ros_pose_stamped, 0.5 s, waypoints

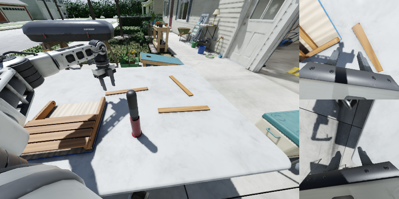R 340 -311 128, 0 0 -100, 50 87 0, 52. L 489 463 96, -3 -2 -100, 99 -16 -2, 52. Base. Head 24 40. Camera 118 35 424, 70 31 -64, 41 -91 0
right_pose: {position: {x: 0.3401, y: -0.3108, z: 0.1284}, orientation: {x: -0.259, y: -0.966, z: 0.001, w: 0.001}}
right_gripper: {position: 0.0522}
left_pose: {position: {x: 0.4894, y: 0.4630, z: 0.0955}, orientation: {x: -0.761, y: -0.649, z: 0.016, w: 0.002}}
left_gripper: {position: 0.0522}
base: {forward: 0.0000, left: 0.0000, turn_left: 0.000}
head: {pan: 0.419, tilt: 0.699}

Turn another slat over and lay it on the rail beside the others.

right_pose: {position: {x: 0.3397, y: -0.3109, z: 0.1274}, orientation: {x: -0.258, y: -0.966, z: 0.000, w: 0.001}}
left_pose: {position: {x: 0.5379, y: 0.4695, z: 0.0671}, orientation: {x: -0.536, y: -0.844, z: 0.005, w: 0.000}}
base: {forward: -0.0001, left: 0.0000, turn_left: 0.000}
